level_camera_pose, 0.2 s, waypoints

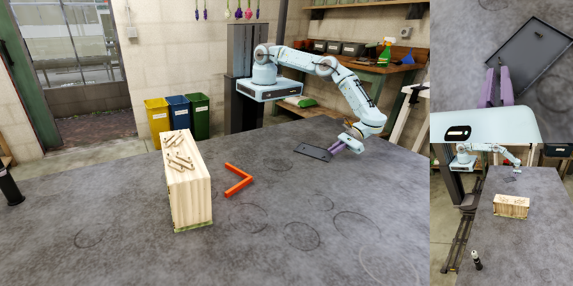R 474 489 818, -81 55 -19, -23 0 97, 10. Base. Camera 521, -1 48 88, 100 2 0
R618622454419555481477500597010 B500500500

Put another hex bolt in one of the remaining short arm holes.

R616624454418555483480500598010
